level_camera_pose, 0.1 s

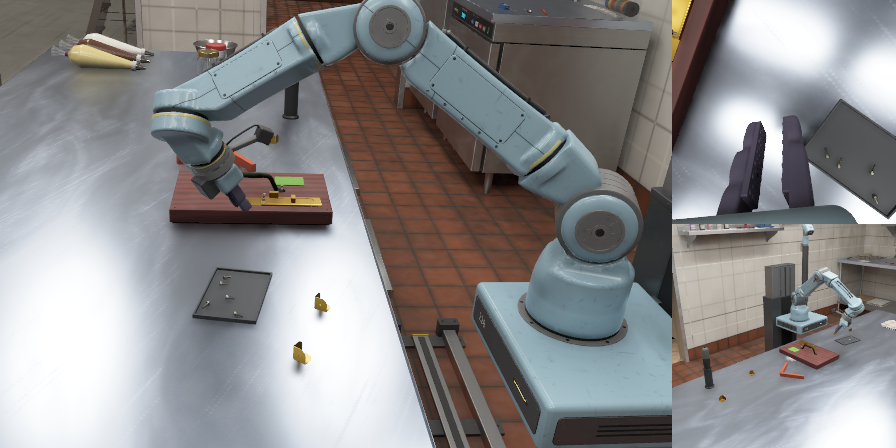R -124 475 1059, 42 83 35, 65 -2 -76, 15. Base. Camera 586, 3 43 90, 100 -7 0
R469619515542583535565498424015 B500500500

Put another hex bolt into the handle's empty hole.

R467624505551573546567500426015
